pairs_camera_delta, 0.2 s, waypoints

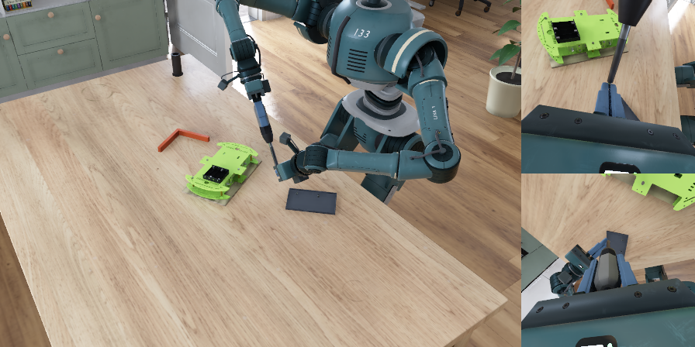R 8 -150 1465, 28 94 21, -6 -20 98, 32. L 59 -5 1487, -40 16 90, 83 -35 43, 2. Base. Camera 1017, 0 -79 -61

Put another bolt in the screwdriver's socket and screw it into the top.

R: position x=+1 y=+1 z=+1 rotation rx=-6.0 ry=-19.8 rz=-4.6 grip=-32 | L: position x=-1 y=-3 z=+0 rotation rx=+0.4 ry=-0.1 rz=+0.2 grip=-2 | base forward=+0 left=+0 turn_left=+0.0
